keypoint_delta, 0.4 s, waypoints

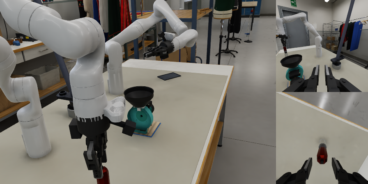R -118 388 475, 0 100 1, -5 1 -100, 50. L 38 315 1231, -82 12 -56, -57 0 83, 14. Camera 605, -2 39 92, 100 6 0

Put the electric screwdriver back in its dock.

R500474500500499500500500500 L500500500500500500500500500
